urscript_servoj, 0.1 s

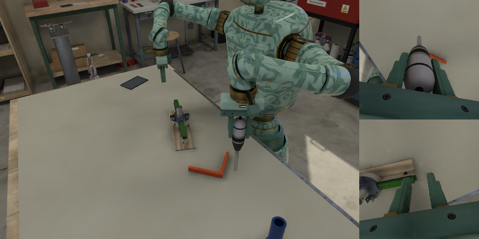R joints 121 46 -110 113 -108 95 54, 471 -202 182, 0 1 -100, -32 -95 0, 27. L joints 120 67 -92 90 -131 132 34, 500 430 284, 0 -1 -100, 85 -53 0, 36. Torso joints 252. Base. Camera 908 929 779, -34 -75 -57, -90 44 -5
servoj([2.1088, 0.7969, -1.9246, 1.9670, -1.8859, 1.6510, 0.9391]) # right
rq_move(193) # right
servoj([2.0927, 1.1673, -1.6098, 1.5682, -2.2777, 2.3039, 0.5858]) # left
rq_move(172) # left
set_torso([0.252])
set_base([0.000, 0.000, 0.0000])

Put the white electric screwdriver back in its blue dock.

servoj([2.1445, 1.2056, -1.6656, 1.4547, -2.3246, 2.3303, 0.4095]) # left
rq_move(253) # left
set_base([0.000, 0.000, 0.0001])
